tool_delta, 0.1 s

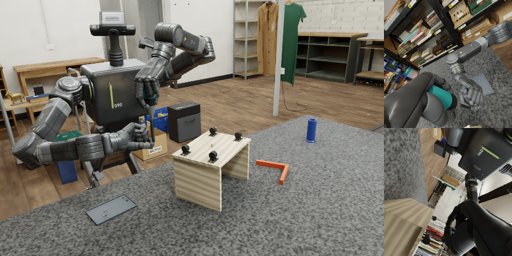R -137 387 898, 96 21 19, -19 -2 98, 0, tips 18 40 107, 19 52 108, 7 45 63, -10 43 56, -22 42 51. L -145 248 891, 1 100 1, 58 -1 81, 29, tips 15 -20 124, 24 -64 126, 6 -64 125, -10 -43 56, -22 -42 51. Base. Camera 600, -2 35 94, 100 4 0

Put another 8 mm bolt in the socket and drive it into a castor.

R500500500500500500501t500512494i503485488m500500500r500500500l501500501 L500500499500500507485t501473492i498514495m500509497r500500500l501500500 B500500500
